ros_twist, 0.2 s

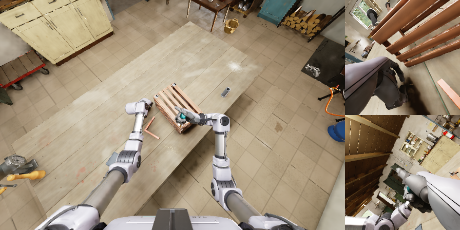R 373 -6 344, -61 78 13, 79 61 10, 0, tips 68 94 80, 21 32 66, 5 29 60, -10 27 56, -27 38 70. L 601 194 21, 3 6 -100, -87 49 1, 1, tips 16 -35 108, 22 -58 109, 5 -44 74, -11 -40 66, -27 -38 60. Base. Head 0 69. Camera 216 0 869, 36 0 -93, 0 -100 0

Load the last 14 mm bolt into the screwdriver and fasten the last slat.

right_twist: {linear: {x: 0.000, y: 0.000, z: 0.000}, angular: {x: 0.00, y: 0.00, z: 0.00}}
right_gripper: {position: 0.000}
right_thumb: {thumb_x: 0.000, thumb_y: 0.000, thumb_z: 0.000}
right_index: {index_x: 0.000, index_y: 0.000, index_z: 0.000}
right_middle: {middle_x: 0.000, middle_y: 0.000, middle_z: 0.000}
right_ring: {ring_x: 0.000, ring_y: 0.000, ring_z: 0.000}
right_little: {little_x: 0.000, little_y: 0.000, little_z: 0.000}
left_twist: {linear: {x: 0.000, y: 0.000, z: 0.000}, angular: {x: 0.00, y: 0.00, z: 0.00}}
left_gripper: {position: 0.001}
left_thumb: {thumb_x: 0.000, thumb_y: 0.000, thumb_z: 0.000}
left_index: {index_x: 0.000, index_y: 0.000, index_z: 0.000}
left_middle: {middle_x: 0.000, middle_y: 0.000, middle_z: 0.000}
left_ring: {ring_x: 0.000, ring_y: 0.000, ring_z: 0.000}
left_little: {little_x: 0.000, little_y: 0.000, little_z: 0.000}
cmd_vel: {linear: {x: 0.000, y: 0.000}, angular: {z: 0.00}}
head: {pan: 0.00, tilt: 0.00}
